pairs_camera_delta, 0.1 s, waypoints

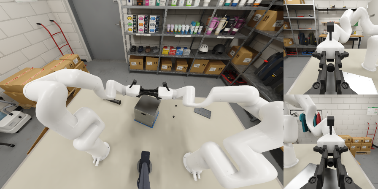R 81 -15 738, -99 -8 8, 11 -72 68, 25. L 31 -19 741, 99 9 -8, -12 72 -68, 16. Camera 1568, 0 -68 -73

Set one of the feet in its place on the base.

R: position x=+0 y=+0 z=-1 rotation rx=+0.0 ry=+0.0 rz=-0.1 grip=-15 | L: position x=+0 y=+0 z=+0 grip=-7
